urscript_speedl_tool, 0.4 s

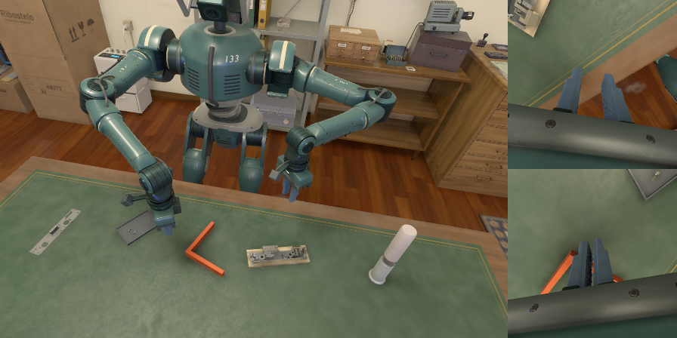R -205 715 503, 0 100 1, -32 -1 95, 5. L 147 664 611, 0 100 1, -50 0 86, 25. Base. Camera 796, 4 68 73, 100 -6 0

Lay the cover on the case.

speedl(in_tool([0.087, 0.037, 0.011, 0.00, 0.01, -0.65]), a=5) # right
rq_move(177) # right
speedl(in_tool([0.000, 0.000, 0.000, 0.00, 0.00, 0.00]), a=5) # left
rq_move(196) # left
set_base([0.000, 0.000, 0.000])
